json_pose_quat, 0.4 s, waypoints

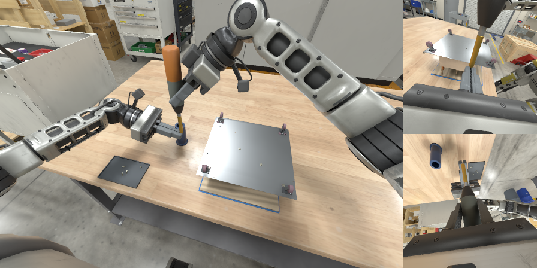R 430 170 288, -14 66 -74, -98 -21 0, 34. L 429 182 153, 4 -97 -25, -100 -4 0, 1. Base. Head 16 46. Camera 118 22 507, 67 19 -72, 27 -96 0
{"right": {"position": [0.430, 0.170, 0.288], "rotation": [0.226, -0.723, 0.588, 0.282], "gripper": 0.034}, "left": {"position": [0.429, 0.182, 0.153], "rotation": [0.425, 0.570, -0.548, 0.441], "gripper": 0.001}, "base": [0.000, 0.000, 0.000], "head": [0.273, 0.801]}

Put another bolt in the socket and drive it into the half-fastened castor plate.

{"right": {"position": [0.431, 0.170, 0.289], "rotation": [0.230, -0.723, 0.588, 0.281], "gripper": 0.000}, "left": {"position": [0.428, 0.181, 0.152], "rotation": [0.426, 0.569, -0.548, 0.441], "gripper": 0.015}, "head": [0.275, 0.801]}
